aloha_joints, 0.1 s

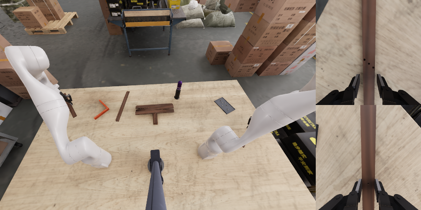R joints -71 30 2 118 -2 35 26, 169 -671 74, -1 5 -100, -75 -66 -3, 28. L joints -25 53 27 80 -27 53 24, 495 694 37, 0 1 -100, 58 -81 0, 38. Camera -89 -5 814, 56 -4 -83, -7 -100 0
[-0.441, 0.926, 0.473, 1.399, -0.471, 0.928, 0.413, 0.45, -1.241, 0.523, 0.037, 2.068, -0.039, 0.605, 0.461, 0.33]

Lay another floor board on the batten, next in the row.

[-0.441, 0.927, 0.473, 1.398, -0.471, 0.929, 0.413, 0.45, -1.212, 0.511, 0.021, 1.989, -0.057, 0.834, 0.440, 0.21]
